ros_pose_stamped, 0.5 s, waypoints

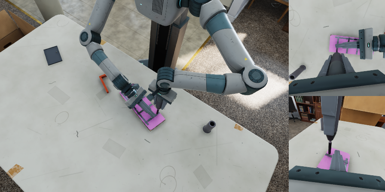R 513 315 51, 1 87 -49, 100 0 1, 0. L 481 327 154, -1 0 -100, 0 -100 0, 37. Base. Camera 890 502 1056, -39 -26 -88, -60 80 3
right_pose: {position: {x: 0.5131, y: 0.3153, z: 0.0513}, orientation: {x: -0.611, y: -0.611, z: -0.359, w: 0.354}}
right_gripper: {position: 0.0000}
left_pose: {position: {x: 0.4811, y: 0.3271, z: 0.1538}, orientation: {x: 1.000, y: -0.001, z: -0.003, w: 0.002}}
left_gripper: {position: 0.0370}
base: {forward: 0.0000, left: 0.0000, turn_left: 0.000}

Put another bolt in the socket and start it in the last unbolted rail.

right_pose: {position: {x: 0.5118, y: 0.3152, z: 0.0393}, orientation: {x: -0.611, y: -0.612, z: -0.358, w: 0.352}}
left_pose: {position: {x: 0.4809, y: 0.3266, z: 0.1486}, orientation: {x: 1.000, y: -0.002, z: -0.003, w: 0.002}}
left_gripper: {position: 0.0004}
base: {forward: 0.0000, left: 0.0001, turn_left: 0.000}
